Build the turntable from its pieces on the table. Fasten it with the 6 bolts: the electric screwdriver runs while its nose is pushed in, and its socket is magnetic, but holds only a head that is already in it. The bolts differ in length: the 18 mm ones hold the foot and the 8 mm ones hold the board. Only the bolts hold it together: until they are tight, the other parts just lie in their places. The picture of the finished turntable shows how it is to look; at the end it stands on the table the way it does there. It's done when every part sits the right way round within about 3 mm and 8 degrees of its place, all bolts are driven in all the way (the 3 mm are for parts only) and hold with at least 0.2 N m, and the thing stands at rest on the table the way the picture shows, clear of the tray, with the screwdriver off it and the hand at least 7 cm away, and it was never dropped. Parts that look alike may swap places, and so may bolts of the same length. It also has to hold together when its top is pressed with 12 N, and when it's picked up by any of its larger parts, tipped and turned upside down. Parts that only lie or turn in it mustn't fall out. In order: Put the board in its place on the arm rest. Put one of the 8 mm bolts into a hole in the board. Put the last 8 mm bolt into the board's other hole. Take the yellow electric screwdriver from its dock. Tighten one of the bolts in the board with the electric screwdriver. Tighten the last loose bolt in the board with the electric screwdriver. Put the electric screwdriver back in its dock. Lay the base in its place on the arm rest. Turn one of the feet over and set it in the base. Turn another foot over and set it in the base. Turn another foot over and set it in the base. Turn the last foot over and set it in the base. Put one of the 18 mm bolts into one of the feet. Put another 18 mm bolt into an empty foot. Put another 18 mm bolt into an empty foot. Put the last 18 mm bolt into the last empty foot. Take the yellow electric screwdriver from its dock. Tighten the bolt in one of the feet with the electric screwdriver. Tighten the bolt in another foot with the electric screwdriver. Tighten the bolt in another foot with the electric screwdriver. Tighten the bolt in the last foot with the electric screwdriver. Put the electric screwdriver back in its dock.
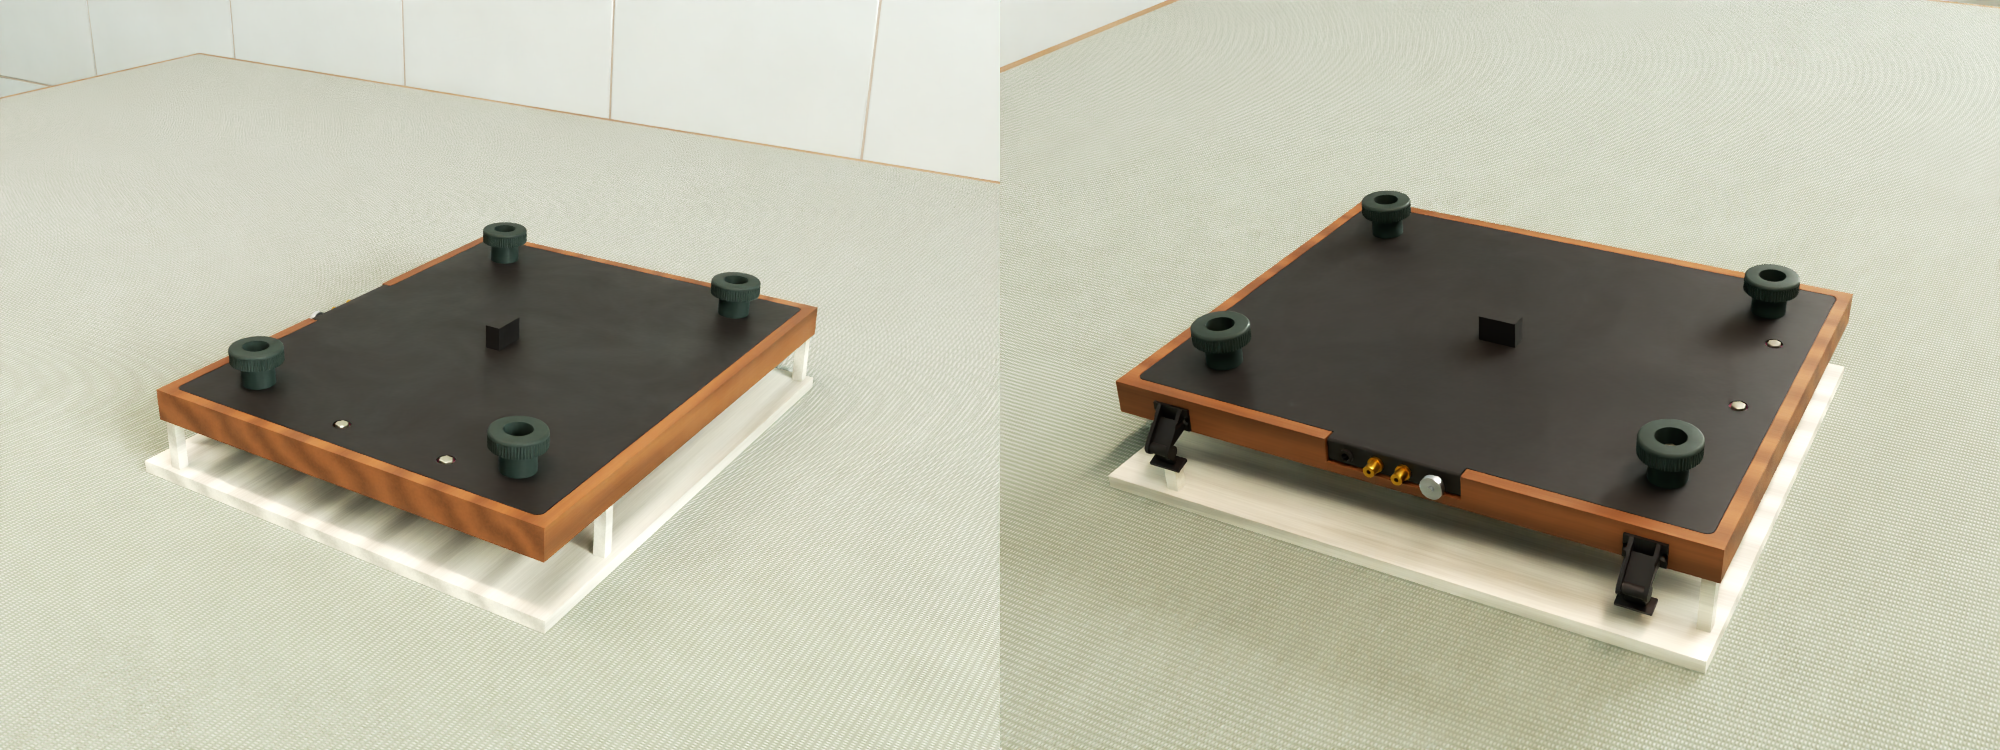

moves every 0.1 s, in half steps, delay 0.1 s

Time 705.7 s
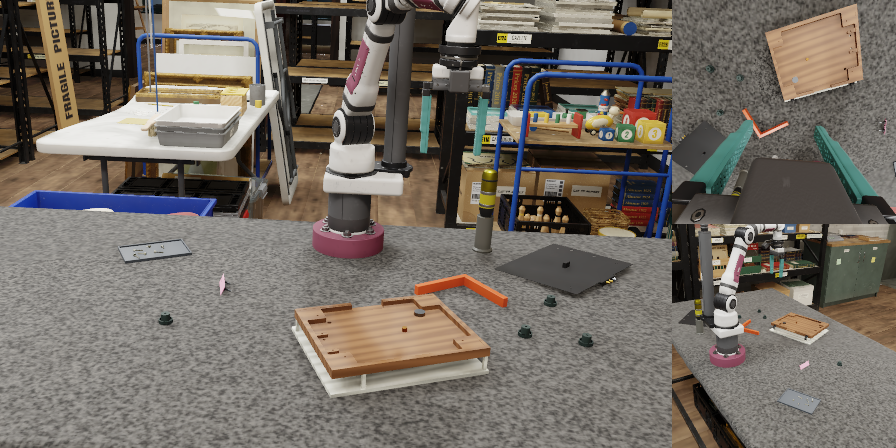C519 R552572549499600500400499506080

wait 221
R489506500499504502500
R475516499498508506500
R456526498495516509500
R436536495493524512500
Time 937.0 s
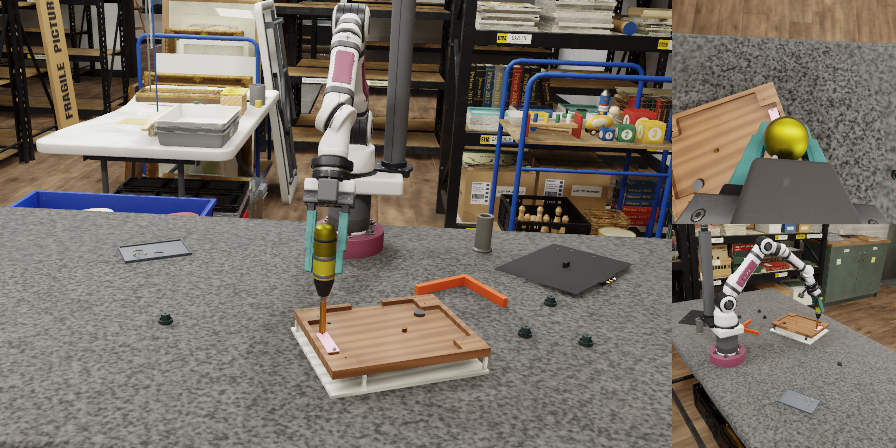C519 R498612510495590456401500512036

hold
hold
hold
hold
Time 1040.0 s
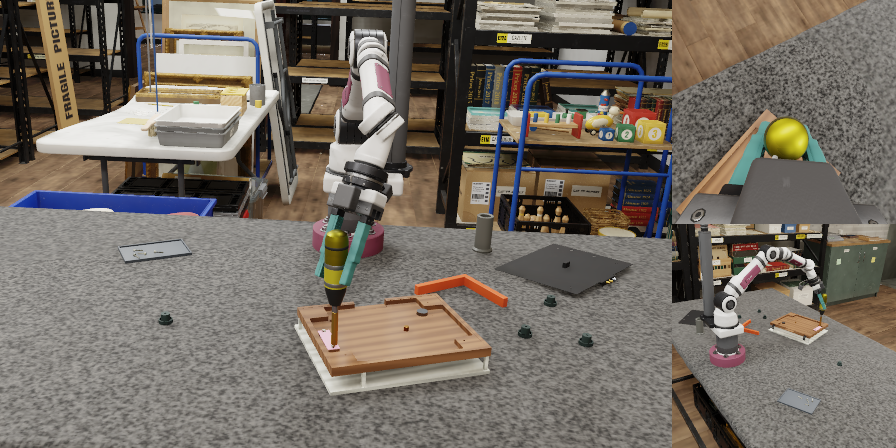C519 R500611500472590466423500564036

R499500502500536500500
R499500502500536500500
R499500502500536500500
R501502503500532500500
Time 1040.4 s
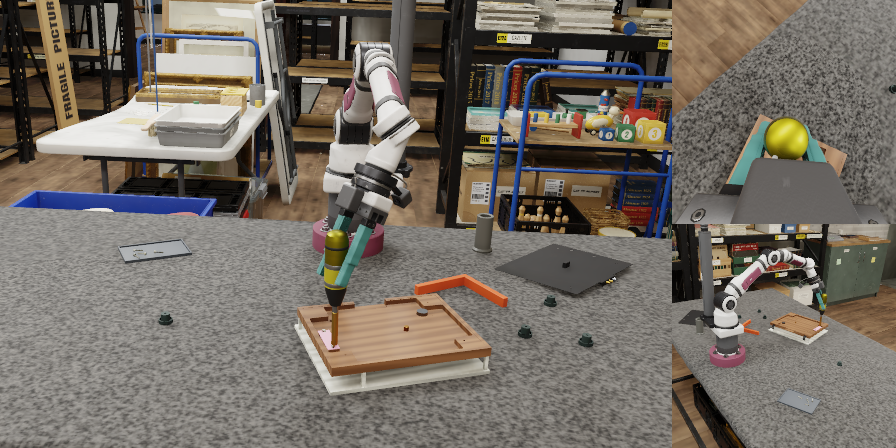C519 R499611501463590475444500583036

R501502503498528499500
R500504500498518499500
hold
hold
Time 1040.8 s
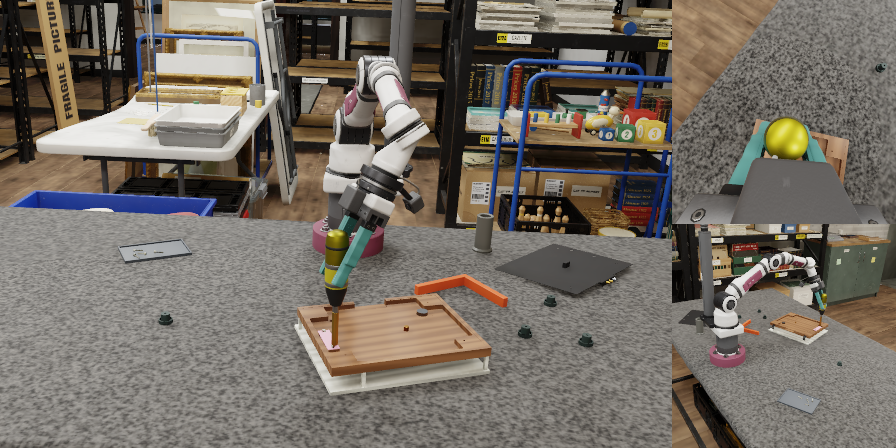C519 R499611502459589482459500591036

hold
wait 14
R500498500
R501492498
R497488497
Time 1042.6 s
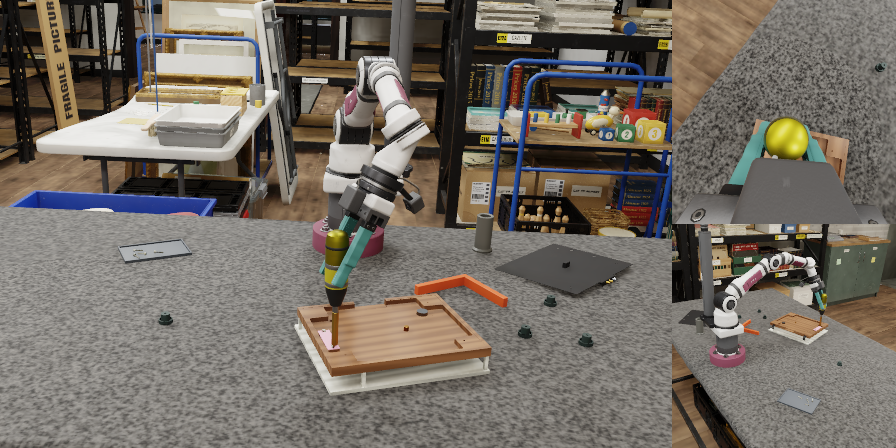C519 R499611502459589482459500591036

R489488494
R488492493
hold
hold
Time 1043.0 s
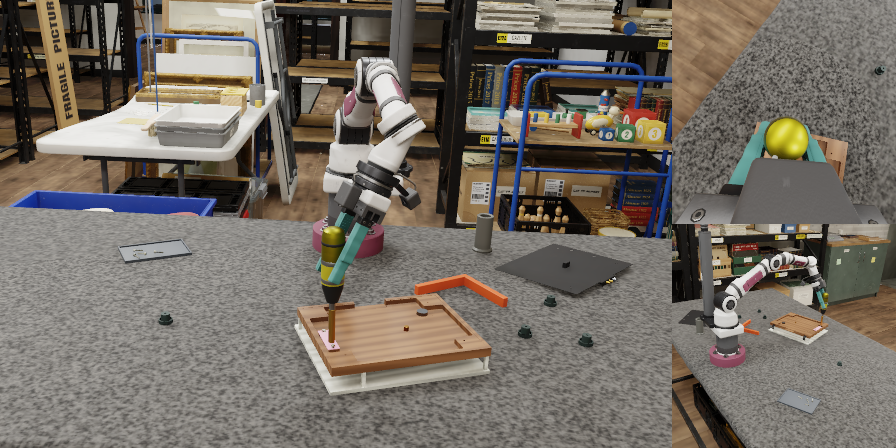C519 R498609501460590481459501591036

hold
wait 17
R503498503
hold
R504500501
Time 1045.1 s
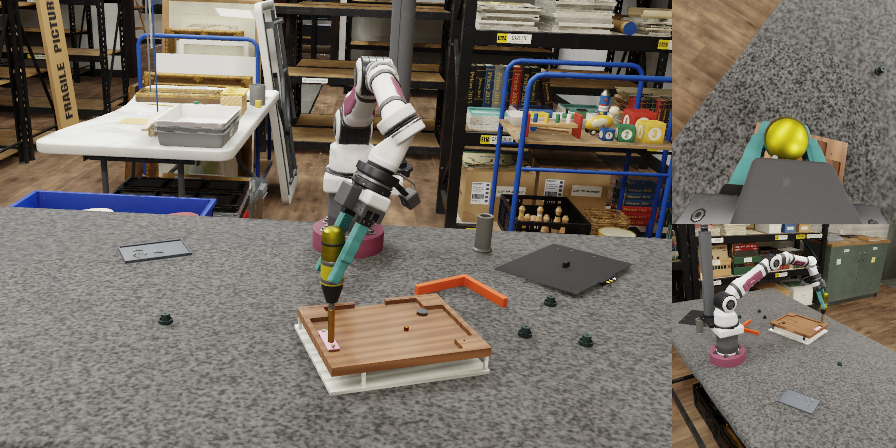C519 R498609501460589481459501591036

R504502501502500501500
R505502504
R505500504
hold
